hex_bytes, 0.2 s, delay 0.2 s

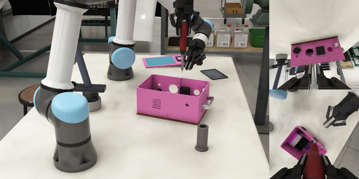R 203 349 1509, 0 100 1, 96 0 29, 37. L 252 545 1624, -40 50 -77, 84 -13 -52, 10. Camera 690, -1 38 93, 100 2 0

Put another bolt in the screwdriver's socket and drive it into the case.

76879193080B7FE7C9AE18A07F577A8AF8679A1E1F
